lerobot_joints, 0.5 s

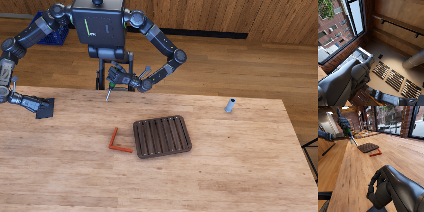R joints 60 50 -63 65 129 -84 -37, 453 -254 877, -58 42 -70, 57 82 2, 0, tips 18 40 106, 19 53 108, 7 45 63, -10 43 56, -22 42 51. L joints 36 51 -48 106 4 52 138, 363 93 1096, -53 -82 22, -77 36 -52, 0, tips 65 -95 79, 22 -33 65, 5 -30 62, -11 -27 56, -27 -39 72. Torso joints 282. Base. Camera 1212 330 1881, -61 3 -79, -2 100 6
{"right_j1.pos": 60.4, "right_j2.pos": 50.4, "right_j3.pos": -63.3, "right_j4.pos": 64.7, "right_j5.pos": 128.8, "right_j6.pos": -83.6, "right_j7.pos": -36.5, "right_grip.pos": 0, "right_thumb_x.pos": 17.8, "right_thumb_y.pos": 40.5, "right_thumb_z.pos": 105.8, "right_index_x.pos": 19.0, "right_index_y.pos": 53.0, "right_index_z.pos": 107.5, "right_middle_x.pos": 6.8, "right_middle_y.pos": 44.6, "right_middle_z.pos": 63.1, "right_ring_x.pos": -10.1, "right_ring_y.pos": 43.1, "right_ring_z.pos": 55.9, "right_little_x.pos": -21.7, "right_little_y.pos": 41.5, "right_little_z.pos": 50.7, "left_j1.pos": 35.8, "left_j2.pos": 51.5, "left_j3.pos": -47.5, "left_j4.pos": 106.2, "left_j5.pos": 4.4, "left_j6.pos": 51.7, "left_j7.pos": 137.6, "left_grip.pos": 0, "left_thumb_x.pos": 64.9, "left_thumb_y.pos": -94.7, "left_thumb_z.pos": 79.3, "left_index_x.pos": 22.0, "left_index_y.pos": -33.1, "left_index_z.pos": 64.6, "left_middle_x.pos": 5.5, "left_middle_y.pos": -30.0, "left_middle_z.pos": 61.8, "left_ring_x.pos": -11.0, "left_ring_y.pos": -26.9, "left_ring_z.pos": 56.4, "left_little_x.pos": -27.4, "left_little_y.pos": -38.6, "left_little_z.pos": 72.3, "t1.pos": 282.3, "forward.pos": 0.0, "left.pos": 0.0, "turn_left.pos": 0.0}

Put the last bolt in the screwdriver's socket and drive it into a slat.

{"right_j1.pos": 58.8, "right_j2.pos": 51.0, "right_j3.pos": -64.0, "right_j4.pos": 66.5, "right_j5.pos": 135.3, "right_j6.pos": -80.0, "right_j7.pos": -25.1, "right_grip.pos": 0, "right_thumb_x.pos": 18.8, "right_thumb_y.pos": 45.5, "right_thumb_z.pos": 103.3, "right_index_x.pos": 20.0, "right_index_y.pos": 47.4, "right_index_z.pos": 104.2, "right_middle_x.pos": 6.8, "right_middle_y.pos": 44.6, "right_middle_z.pos": 63.1, "right_ring_x.pos": -10.2, "right_ring_y.pos": 43.4, "right_ring_z.pos": 55.8, "right_little_x.pos": -21.3, "right_little_y.pos": 41.5, "right_little_z.pos": 50.7, "left_j1.pos": 46.5, "left_j2.pos": 33.6, "left_j3.pos": -56.5, "left_j4.pos": 102.4, "left_j5.pos": 0.3, "left_j6.pos": 43.9, "left_j7.pos": 141.3, "left_grip.pos": 0, "left_thumb_x.pos": 64.0, "left_thumb_y.pos": -95.2, "left_thumb_z.pos": 79.3, "left_index_x.pos": 22.1, "left_index_y.pos": -35.8, "left_index_z.pos": 61.0, "left_middle_x.pos": 5.4, "left_middle_y.pos": -34.3, "left_middle_z.pos": 56.7, "left_ring_x.pos": -11.2, "left_ring_y.pos": -29.1, "left_ring_z.pos": 52.7, "left_little_x.pos": -27.6, "left_little_y.pos": -38.9, "left_little_z.pos": 70.1, "t1.pos": 284.0, "forward.pos": 0.0, "left.pos": 0.2, "turn_left.pos": 0.0}
